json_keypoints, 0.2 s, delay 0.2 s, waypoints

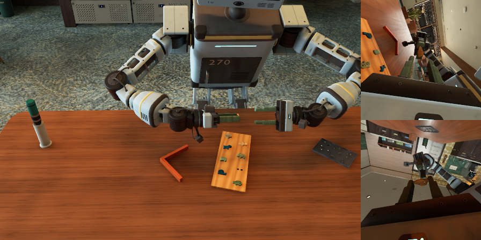R 469 -32 191, -1 100 2, -89 0 -45, 37. L 466 51 193, 0 -100 0, -50 0 86, 35. Base. Camera 1353 -248 893, -78 1 -63, 2 100 0
{"right": {"points": [469.8, -152.3, 188.8, 494.3, -32.4, 203.8, 443.5, -32.3, 178.5]}, "left": {"points": [465.7, 171.2, 193.8, 451.8, 51.1, 217.3, 479.6, 51.3, 169.5]}, "base": [0.0, 0.0, 0.000]}

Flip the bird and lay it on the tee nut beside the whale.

{"right": {"points": [469.6, -153.7, 188.8, 491.4, -33.8, 202.6, 446.0, -33.7, 179.6]}, "left": {"points": [464.5, 170.4, 194.9, 451.0, 50.1, 217.5, 478.5, 50.8, 169.5]}, "base": [0.0, 29.9, 0.000]}
